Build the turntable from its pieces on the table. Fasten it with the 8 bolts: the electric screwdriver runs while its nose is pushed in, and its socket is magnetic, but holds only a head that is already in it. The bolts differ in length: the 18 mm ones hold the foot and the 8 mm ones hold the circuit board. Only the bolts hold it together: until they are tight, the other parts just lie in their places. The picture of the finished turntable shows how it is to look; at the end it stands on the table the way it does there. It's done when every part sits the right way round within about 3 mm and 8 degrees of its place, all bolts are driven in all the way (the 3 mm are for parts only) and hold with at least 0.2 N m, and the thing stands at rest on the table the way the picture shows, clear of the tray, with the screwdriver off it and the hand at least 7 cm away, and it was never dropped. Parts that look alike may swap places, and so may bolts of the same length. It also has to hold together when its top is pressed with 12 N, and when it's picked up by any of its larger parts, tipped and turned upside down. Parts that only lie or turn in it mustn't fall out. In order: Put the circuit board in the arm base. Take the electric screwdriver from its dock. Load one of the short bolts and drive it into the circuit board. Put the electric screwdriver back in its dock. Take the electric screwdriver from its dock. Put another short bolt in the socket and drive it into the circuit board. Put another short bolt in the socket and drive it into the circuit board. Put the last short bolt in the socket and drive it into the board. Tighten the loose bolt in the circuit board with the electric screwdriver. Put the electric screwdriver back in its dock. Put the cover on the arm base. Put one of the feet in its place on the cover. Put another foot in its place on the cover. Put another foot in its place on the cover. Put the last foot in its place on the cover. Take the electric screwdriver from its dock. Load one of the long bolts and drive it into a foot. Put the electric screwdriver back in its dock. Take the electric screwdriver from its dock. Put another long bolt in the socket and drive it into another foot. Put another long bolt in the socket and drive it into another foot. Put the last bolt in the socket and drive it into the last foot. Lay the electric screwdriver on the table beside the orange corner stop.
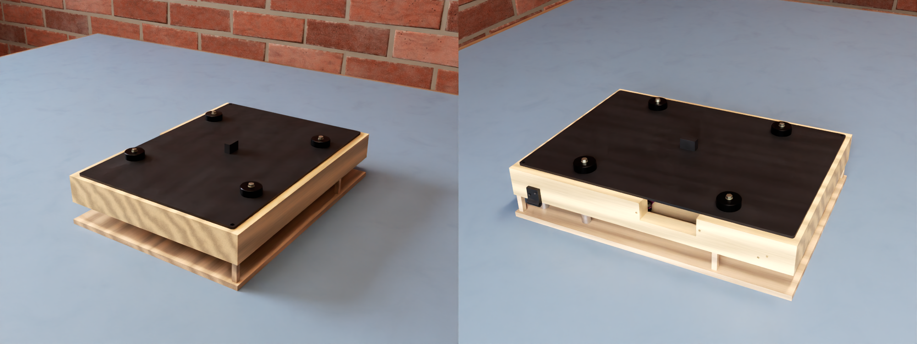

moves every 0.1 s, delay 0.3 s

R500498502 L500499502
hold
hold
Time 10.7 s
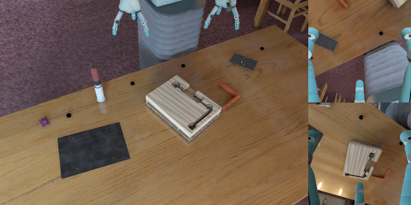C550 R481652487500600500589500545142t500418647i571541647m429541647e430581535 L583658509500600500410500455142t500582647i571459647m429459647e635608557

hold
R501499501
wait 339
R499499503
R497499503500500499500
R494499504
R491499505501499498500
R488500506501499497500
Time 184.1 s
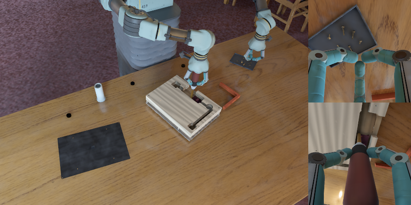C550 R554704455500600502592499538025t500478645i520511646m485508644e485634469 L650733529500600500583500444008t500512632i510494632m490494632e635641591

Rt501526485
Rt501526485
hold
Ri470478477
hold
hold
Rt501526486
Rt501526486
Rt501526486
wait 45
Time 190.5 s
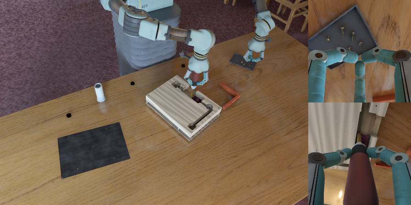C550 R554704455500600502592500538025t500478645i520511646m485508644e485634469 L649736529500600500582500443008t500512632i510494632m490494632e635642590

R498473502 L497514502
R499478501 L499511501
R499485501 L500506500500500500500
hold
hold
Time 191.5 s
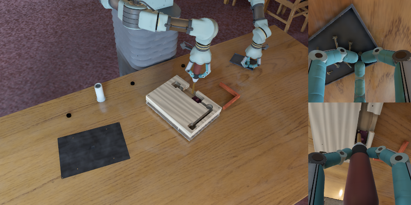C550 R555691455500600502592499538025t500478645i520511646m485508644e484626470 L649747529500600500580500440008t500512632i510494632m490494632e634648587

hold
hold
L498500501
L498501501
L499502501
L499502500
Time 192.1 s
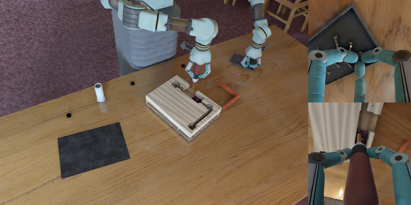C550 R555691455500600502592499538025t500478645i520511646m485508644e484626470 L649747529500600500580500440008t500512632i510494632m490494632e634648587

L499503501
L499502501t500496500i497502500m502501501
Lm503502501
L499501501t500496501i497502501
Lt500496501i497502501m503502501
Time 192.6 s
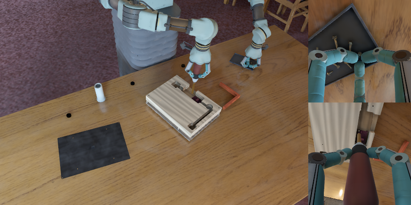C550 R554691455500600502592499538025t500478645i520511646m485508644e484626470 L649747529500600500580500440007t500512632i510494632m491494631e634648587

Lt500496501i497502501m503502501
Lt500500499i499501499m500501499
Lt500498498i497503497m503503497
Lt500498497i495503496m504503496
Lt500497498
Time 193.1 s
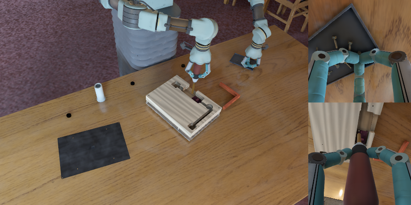C550 R555692455500600502592499538025t500478645i520511646m485508644e485626470 L649747529500600500580500440000t500507633i507495633m493495633e634648587

hold
hold
Le499513503
hold
hold
hold
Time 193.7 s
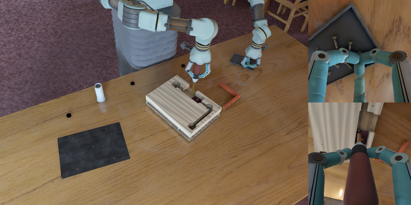C550 R555691455500600502592499538025t500478645i520511646m485508644e485626470 L649747529500600500580500440000t500507632i507496632m493495632e634648587

R498498501
hold
hold
hold
hold
hold
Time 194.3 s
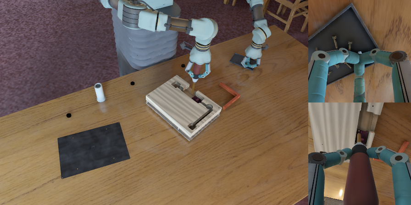C550 R554691455500600502592499538025t500478645i520511646m485508644e485626470 L649747529500600500580500440000t500507632i507496632m493495632e634651588

hold
hold
hold
hold
hold
Li495502497
hold
hold
hold
hold
hold
hold
hold
hold
hold
hold
hold
hold
hold
hold
hold
Rt501526486
hold
Lm504503497
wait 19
R500492504 L499499502
R503482509500501500500i471478477 L499497501
R506468517 L499493501i494501497
R509456523 L499490501
R511447529499501500500 L499484501
R512441531 L498479501
R513443530500501500500 L498476501i496503497
R512448528500501500500 L498476500
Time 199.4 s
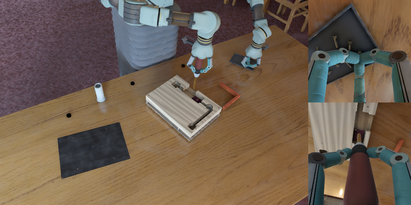C550 R557684459500600502593499537025t500478645i520511646m485508644e486621471 L649746529500600500580500440000t500507632i507496632m493495632e634650589

R510456523 L498478500
R508463520500501500500m523487484 L499481500
R506470515 L499483501
R504477512 L499486501
R502485508 L498490500
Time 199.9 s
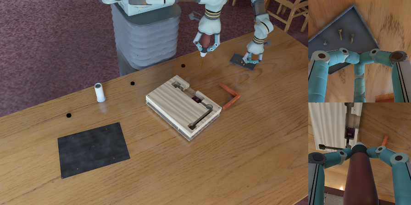C550 R562663470500600501593500536025t500478645i520511646m485508644e491608479 L649738529500600500580500440000t500507632i507496632m493495632e635646591

R500491505
hold
hold
hold
hold
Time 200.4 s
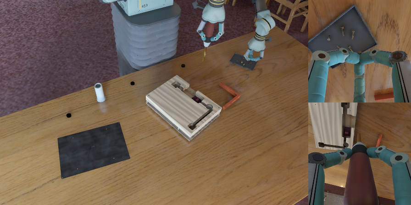C550 R565655474500600501594500535025t500478645i520511646m485508644e494603484 L649734529500600500580500440000t500507632i507496632m494495632e635644592

hold
hold
hold
hold
hold
hold
hold
hold
hold
Ri470478477
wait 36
Rm522486484
hold
hold
hold
hold
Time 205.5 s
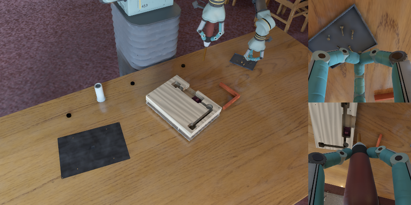C550 R565655474500600501594500535025t500478645i520511646m485508644e494603484 L649734529500600500580500440000t500507632i507496632m494495632e635644592

hold
hold
hold
hold
hold
hold
Rm523487484
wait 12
R496498501
R488500501
R477502501
R461505500
R449508499
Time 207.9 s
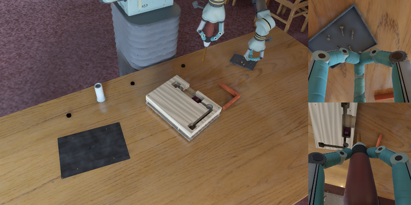C550 R564655474500600501593500535025t500478645i520511646m485508644e494603484 L649734529500600500580500440000t500507632i507496632m494495632e635644592

R438511498
R433512497
R430513497
R429513496i470479477
R429513496
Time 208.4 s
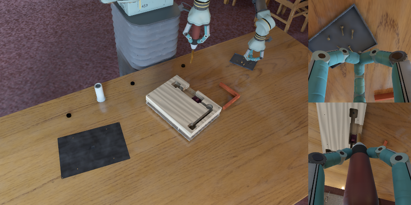C550 R548658473500600501593499535025t500478645i520511646m485508644e478603475 L649734529500600500580500440000t500507632i507496632m494495632e635644592

R429512496
R429512495 L499498501
R429512494
R429513494
R429514494
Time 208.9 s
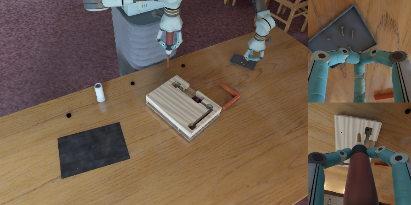C550 R520664472501600501593499535025t500478645i520511646m485508644e451606468 L649734529500600500580500440000t500507632i507496632m494495632e635644592

R429514495
R430513496
R430512496
R430511496
R429510496
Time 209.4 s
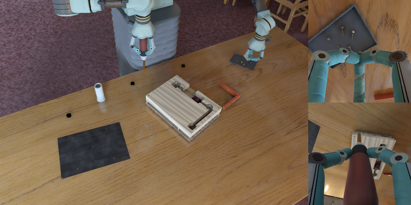C550 R492671469501600501594499535025t500478645i520511646m485508644e423612469 L649734529500600500580500440000t500507632i507496632m494495632e635644592

R429510496
R430511497
R433513497
R439512498m522486484
R446511499
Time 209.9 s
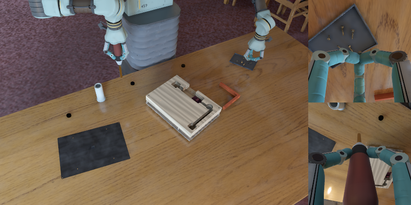C550 R463676467501600501593499535025t500478645i520511646m485508644e396620479 L649733529500600500580500440000t500507632i507496632m494495632e635645592

R455509499
R463508499
R475508500
R486509500500500501500
R495506501
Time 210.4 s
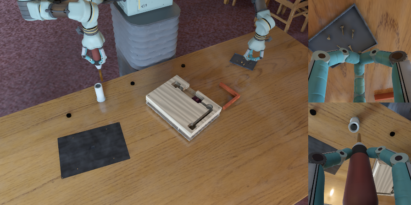C550 R440681466501600501593499535025t500478645i520511646m485508644e377631493 L649733529500600500580500440000t500507632i507496632m494495632e635645592

R499503501
hold
hold
hold
hold
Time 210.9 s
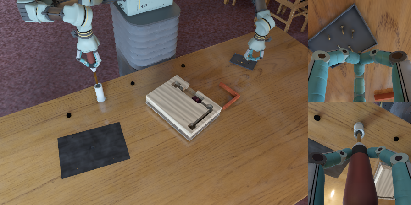C550 R436685465500600501593500535025t500478645i520511646m485508644e373635497 L649733529500600500580500440000t500507632i507496632m494495632e635645592

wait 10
R500503501
R501512500
R501521500
R500528500
R499531501
R499532501
R499531502
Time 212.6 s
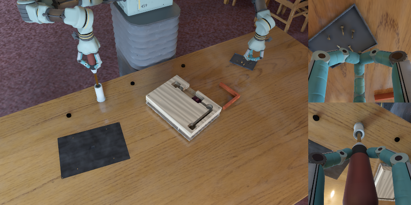C550 R436688465500600501593500536025t500478645i520511646m485508644e373636497 L649733529500600500580500440000t500507632i507496632m494495632e635645592

R500530502
R500529502
R500528502
R500524502
R500520501
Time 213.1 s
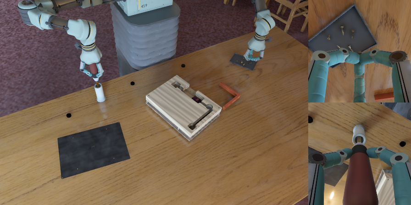C550 R436701465500600501593500536025t500478645i520511646m485508644e373639497 L649733529500600500580500440000t500507632i507496632m494495632e635645592

R500512501
hold
hold
R499499502
Rm523487484
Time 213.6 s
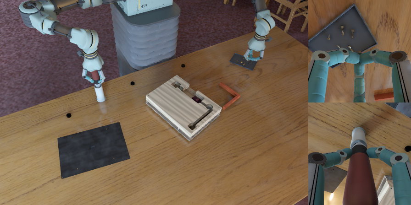C550 R436712465500600501593500536025t500478645i520511646m484508644e373641497 L649733529500600500580500440000t500507632i507496632m494495632e635645592

hold
R500500502t500523488i473481480m521488486
Rt500511496i487490493m510494495
Rt500499500i500500501m500500501
Rt500498500i501501500m499501500
Rt500498500i503501500m498502500
R499499501t500497499i503502499m498502499
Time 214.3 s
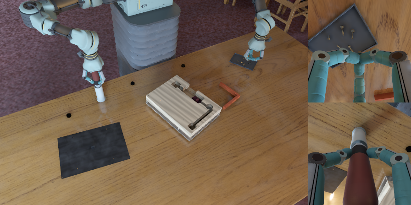C550 R436712465500600501593500536026t500477645i519511646m484508644e373641497 L649733529500600500580500440000t500507632i507496632m494495632e635645592

R499499501t500492500i508504500m490507500
Rt500490500m489508501
Rt500494502i506503501m491506502
Rt500498501
hold
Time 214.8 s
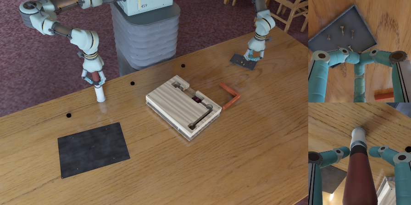C550 R436712466500600501593500536040t500470645i525514646m477512645e373641497 L649733529500600500580500440000t500507632i507496632m494495632e635645592

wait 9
R499496501
R499492501
R499491501
hold
hold
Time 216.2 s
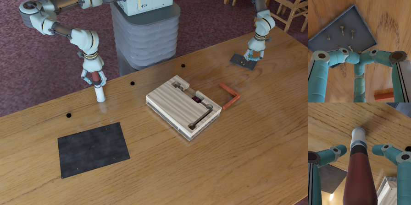C550 R436712465500600501593500536051t500466646i529516647m471517647e373641497 L649733529500600500580500440000t500507632i507496632m494495632e635645592

hold
R500499501
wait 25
R499500500499500500500t500496500i504503500m497502500
R499502498498500500500
R499505497497500499500t500497500i503502500m497502500
R499506498
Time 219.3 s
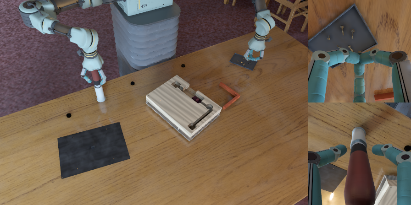C550 R436710465500600501593500536051t500466646i529516647m471517647e373641497 L649733529500600500580500440000t500507632i507496632m494495632e635645592

R499506499
hold
hold
hold
hold
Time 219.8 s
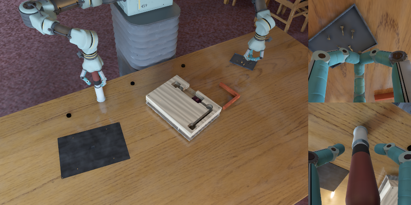C550 R436712464501600499593500536059t500462646i532519647m467519647e373641497 L649733529500600500580500440000t500507632i507496632m494495632e635645592

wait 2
Rt500508500i492496500m507496500
Rt500512500i489494500m511494500
Rt500512500i489494500
Rt500512500i489493500m511494500
Rt500509500i498498500
Rt500504497i491494495m507496496
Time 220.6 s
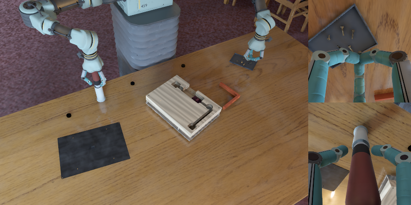C550 R436713464501600498593500536043t500471647i525515647m474515647e373642497 L649733529500600500580500440000t500507632i507496632m494495632e635645592

Rt500513492i478487486m518490488
Rt500522486i467480476m527485479
Rt500523487i467480476m526485481
Ri467480477m525486482
Rm524486483
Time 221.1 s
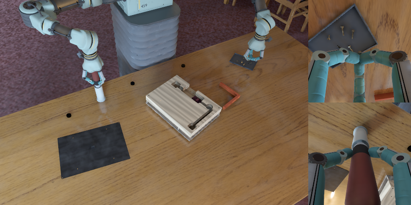C550 R436713464501600499593500536026t500479645i521513646m485509644e373642497 L649733529500600500580500440000t500507632i507496632m494495632e635645592

hold
hold
Ri468480477
Rm524487483
hold
hold
Ri468479477
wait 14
Ri468478477
hold
R499497500 L498493501500501500500
R499492500 L497484500499502500500
R499486500m524488483 L493478498497505501500
R499479500 L488480495494510502500
R500473501 L483486492492515503500
R500469501 L480491490490519504500
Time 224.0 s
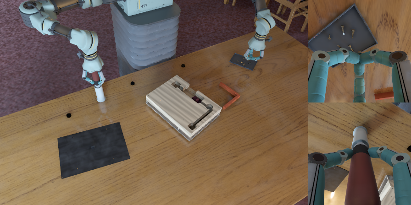C550 R436713464501600499593500536026t500479645i521513646m485509643e373642497 L649732529500600500580500440000t500507632i507496632m494495632e635644593

R501467502 L478492488489521504500
R500467501 L478492488488522504500
R500467502 L477491487488522504500
R500467502 L477491487488522505500
R501467502 L477491487488522505500
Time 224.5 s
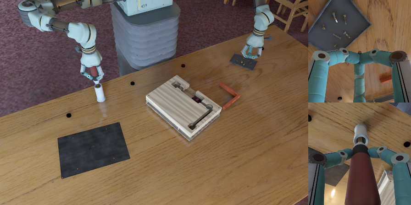C550 R436703464501600498593500536026t500479645i521513646m485509643e372640498 L642726525495599490566496425000t500507632i507496632m494495632e635643597

R502468501e505488495 L477492488488522504500
R506469500501500499500i469478476 L477492488487521503500
R513471499502500498500 L476492487486521502500
R521476498503500495500m524488484 L476492486486520501500
R530483498504500493500 L476492486485520500500
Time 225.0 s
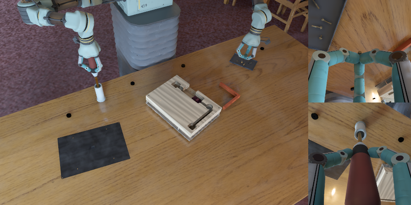C550 R436691464501600498593500535026t500479645i521512646m485509643e372638498 L633723519484596477541485410000t500507632i507496632m494495632e635644600

R535489497504500491500e517486483 L476492487485520500500
R538492496504500490500 L477492487484520499500e500504502
R539493495504500490500 L477493488484519499500
R539493495505500490500 L477492488483519499500
R539494496505500490500 L477492488483519499500
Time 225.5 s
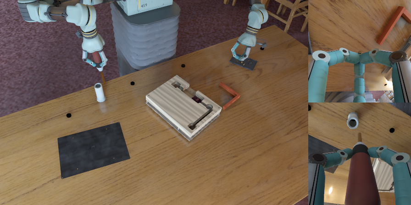C550 R445682463507600503593492535026t500479645i521512646m485509643e377633493 L623720513475590465515467407000t500507632i507496632m494495632e635645601

R538495496505500489500i468479476 L477492488483519499500
R538494496505500489500 L477492487483518498500
R538493496505501489500 L476492488482517497500
R540493497505500490500 L476492488481517496500
R541494497505500490500 L476491488481516496500
